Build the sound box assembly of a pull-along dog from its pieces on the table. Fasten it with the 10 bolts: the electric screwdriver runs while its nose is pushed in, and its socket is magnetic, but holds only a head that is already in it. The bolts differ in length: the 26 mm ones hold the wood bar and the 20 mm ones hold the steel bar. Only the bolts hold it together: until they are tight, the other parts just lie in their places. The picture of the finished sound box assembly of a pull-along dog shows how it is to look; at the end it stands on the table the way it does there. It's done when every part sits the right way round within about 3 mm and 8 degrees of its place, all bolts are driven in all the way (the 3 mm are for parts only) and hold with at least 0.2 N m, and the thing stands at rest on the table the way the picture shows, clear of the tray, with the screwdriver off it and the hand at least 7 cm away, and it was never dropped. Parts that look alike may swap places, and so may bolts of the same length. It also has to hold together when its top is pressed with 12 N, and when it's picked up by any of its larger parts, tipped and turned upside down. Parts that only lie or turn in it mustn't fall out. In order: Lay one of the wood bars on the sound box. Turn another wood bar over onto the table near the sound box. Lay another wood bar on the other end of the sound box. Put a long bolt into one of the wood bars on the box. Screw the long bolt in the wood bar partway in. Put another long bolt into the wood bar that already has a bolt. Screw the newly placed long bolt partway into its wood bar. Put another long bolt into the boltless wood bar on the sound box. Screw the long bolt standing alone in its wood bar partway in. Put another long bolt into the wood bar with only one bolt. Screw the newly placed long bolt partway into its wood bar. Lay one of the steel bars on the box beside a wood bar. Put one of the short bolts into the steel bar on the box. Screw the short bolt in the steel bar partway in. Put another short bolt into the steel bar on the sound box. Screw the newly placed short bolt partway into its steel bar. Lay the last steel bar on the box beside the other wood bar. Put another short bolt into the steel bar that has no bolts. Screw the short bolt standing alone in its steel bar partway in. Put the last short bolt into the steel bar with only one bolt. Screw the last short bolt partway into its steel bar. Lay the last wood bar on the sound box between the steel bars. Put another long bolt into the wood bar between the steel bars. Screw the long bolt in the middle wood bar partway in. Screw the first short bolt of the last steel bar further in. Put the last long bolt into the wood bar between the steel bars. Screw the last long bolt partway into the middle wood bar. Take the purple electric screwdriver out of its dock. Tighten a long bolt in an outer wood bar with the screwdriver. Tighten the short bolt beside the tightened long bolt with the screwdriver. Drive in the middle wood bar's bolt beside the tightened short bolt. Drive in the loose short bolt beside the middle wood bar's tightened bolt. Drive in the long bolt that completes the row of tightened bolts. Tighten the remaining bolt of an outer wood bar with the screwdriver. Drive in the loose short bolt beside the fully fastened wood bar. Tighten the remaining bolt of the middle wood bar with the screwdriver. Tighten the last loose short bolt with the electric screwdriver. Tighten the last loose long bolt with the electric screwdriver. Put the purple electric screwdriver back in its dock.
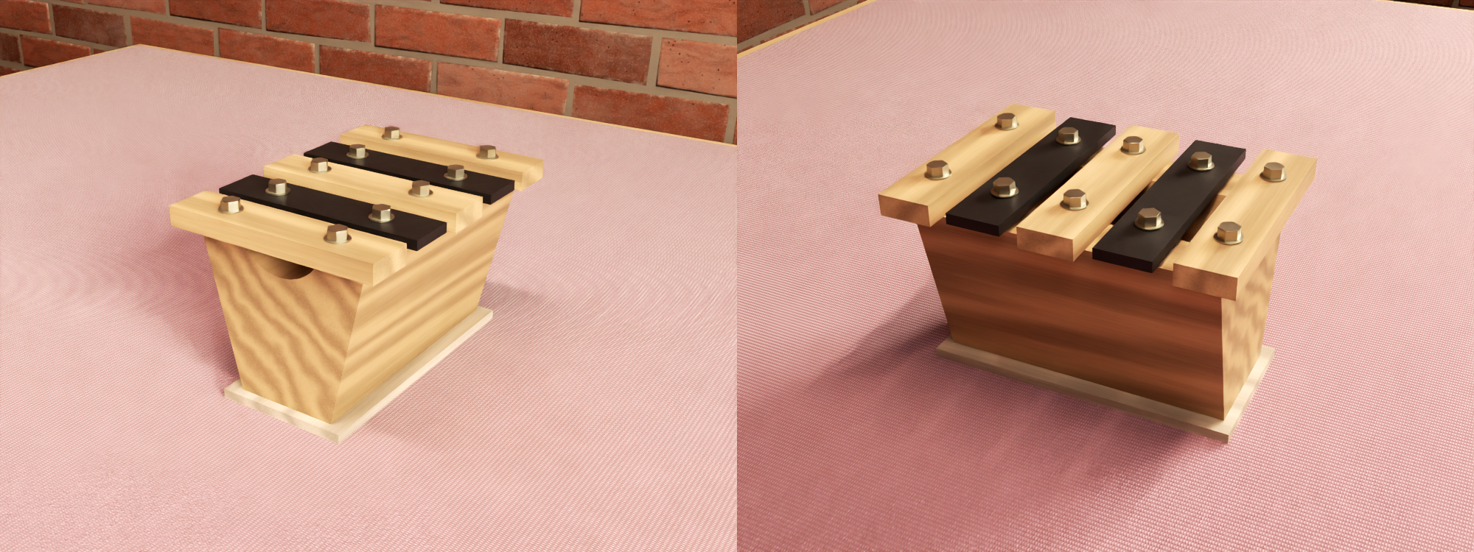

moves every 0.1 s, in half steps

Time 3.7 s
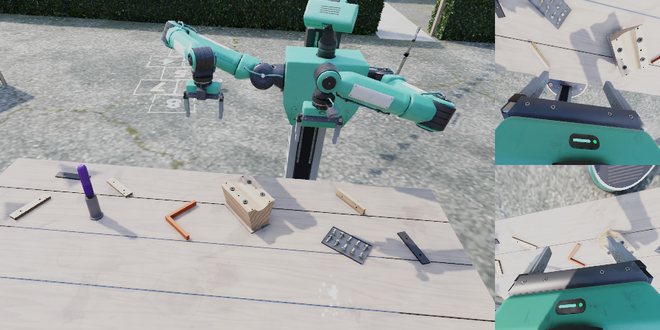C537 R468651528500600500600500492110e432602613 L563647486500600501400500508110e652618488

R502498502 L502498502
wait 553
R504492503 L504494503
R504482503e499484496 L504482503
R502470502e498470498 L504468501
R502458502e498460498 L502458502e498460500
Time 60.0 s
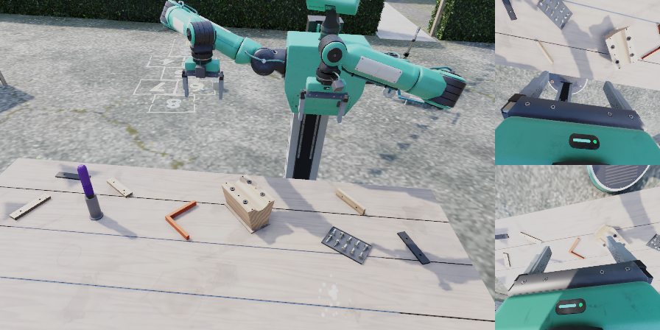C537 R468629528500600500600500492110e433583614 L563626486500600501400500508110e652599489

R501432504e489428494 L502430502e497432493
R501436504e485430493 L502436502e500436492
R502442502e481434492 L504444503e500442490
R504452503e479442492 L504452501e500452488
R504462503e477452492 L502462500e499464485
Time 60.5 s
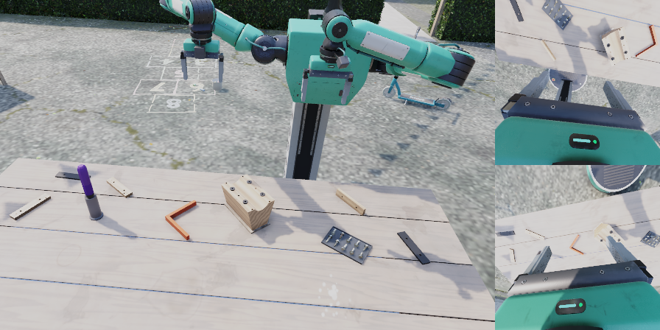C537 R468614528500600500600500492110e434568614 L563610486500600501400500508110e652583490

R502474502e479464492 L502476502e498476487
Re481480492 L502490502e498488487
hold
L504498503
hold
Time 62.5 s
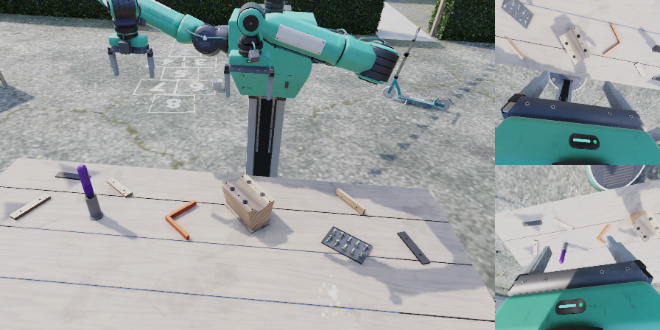C537 R408612523501600500600499493110e376564610 L503609482501600501400501508110e596580485

B508446500
B507452500
B506460500
B504468500
B503478500
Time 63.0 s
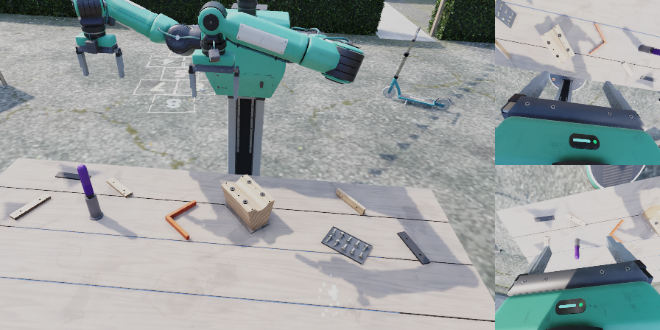C537 R385612522501600500600499493110e352564608 L481609480501600501400501508110e572580483

B502487500
hold
hold
hold
hold
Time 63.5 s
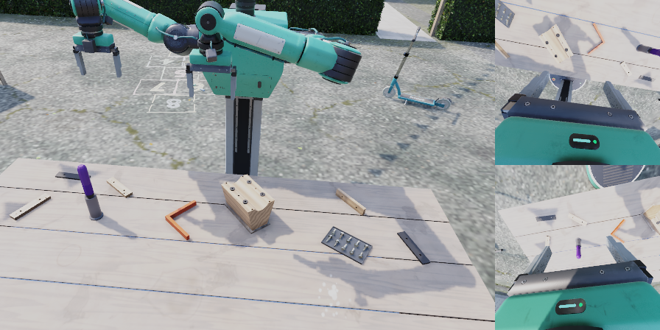C537 R384612522500600500600500493110e348564608 L480608480500600501400500508110e569580483

hold
hold
hold
hold
hold
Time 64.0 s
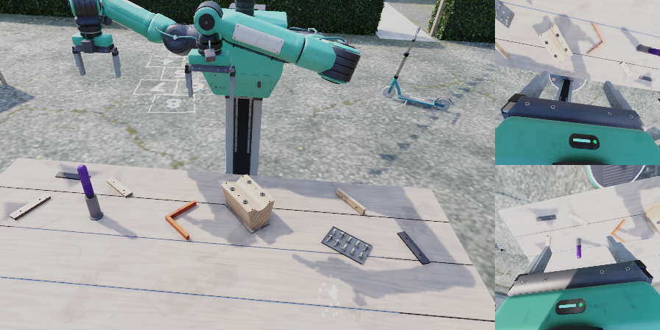C537 R384612522500600500600500493110e348564608 L479608480500600501400500508110e568580483

hold
hold
hold
hold
hold
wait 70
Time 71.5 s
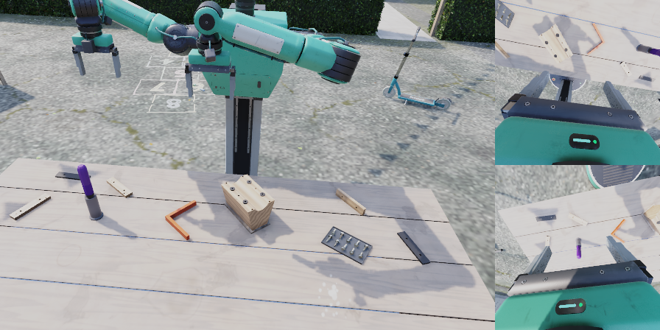C537 R384612522500600500600500493110e348564608 L479608480500600501400500508110e568580483

R502508502500508500500 L514504503500494500500e512492502
R502524502500518500500 L528512501500486500500e533480506
R502544500500528500500 L547522501500476500500e555470513
R498562498500540500500 L563528500500468500500e568474515
R497578493500550502500 L575536500500460500500
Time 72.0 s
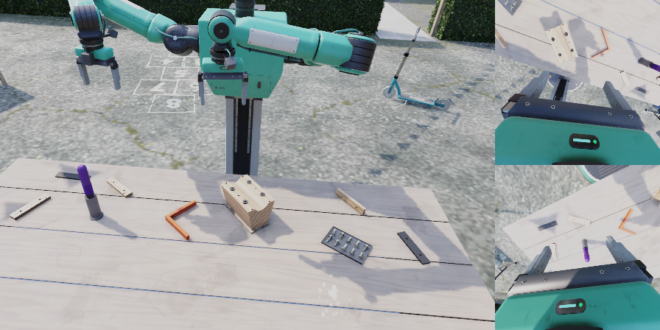C537 R383624521501600500594500467110e348564608 L490614480501600500401501487110e579574485

R496590491500558502494 L585542502500452500500
R497594493500562500500 L589546501500450500500
R496594497500564500487 L590546499500450500500e587520523
R496594499498562500500 L588544499500450500500
R498594500498562502485 L586542500500452500500
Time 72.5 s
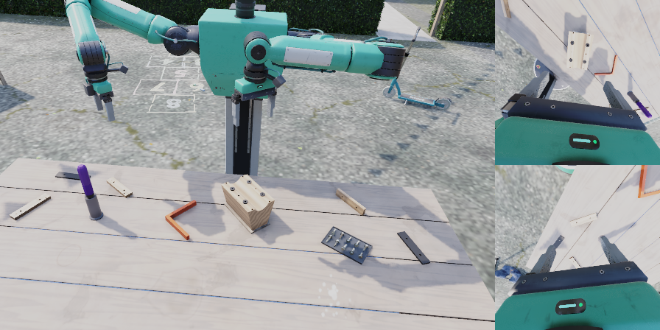C537 R381650519501600500561500421081e346567602 L513627479500600500418501443110e603579491

R497592495500562502500 L587542501500452500500
R495588493500562500485 L588542497500450500500
R493586493500562500500 L590542497500450500500
R495588495500562502494 L590540499500452500500e574520547
R497592493498562502500 L591542501500452500500
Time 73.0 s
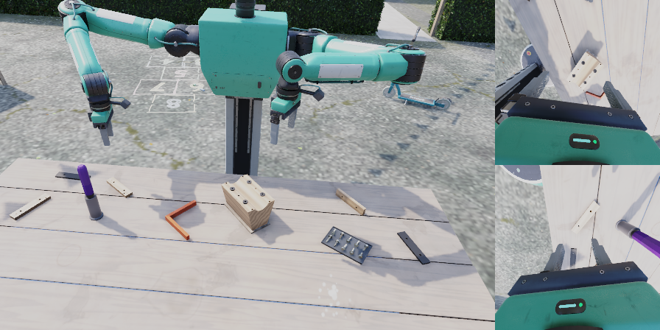C537 R380675517500600501507501400054e341583594 L537639478500600500452500412110e625586502

R496598491498562502500 L589546501500452498500
R495598493500562500500 L589546501500452498500
R493594495500562500500 L592542499500450500500
R495590495500560502500 L593544502500450500500
R496588499500558502500 L593548502500450500500e555520565
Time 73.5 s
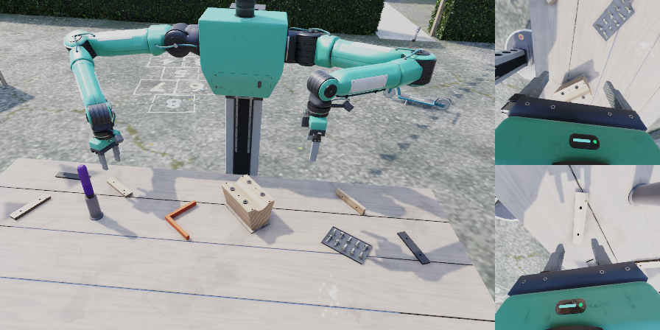C537 R378702515501600501451501413054e340611593 L561651478500600501497501400110e643594519

R496574499498546502500 L590546499498452500500
R494562499498532502500 L591546495498452500500
R496548499500518500500 L583542493500456500500
R498536502 L574532494500460500500
R500520502 L555524498500470498500
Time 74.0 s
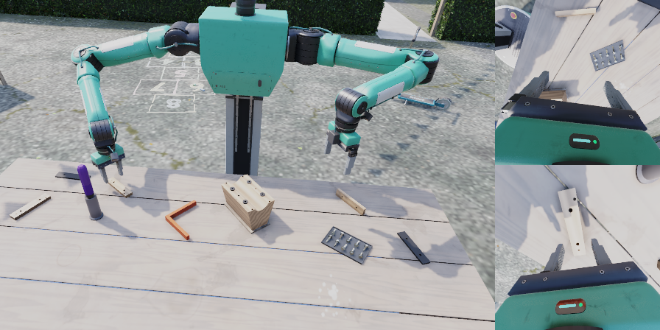C537 R377716514500600501434501425054e343625593 L583663476500600501537501407110e654598535

R500506502 L538518501500480498500
L520510502500488500500
hold
L502498502
hold
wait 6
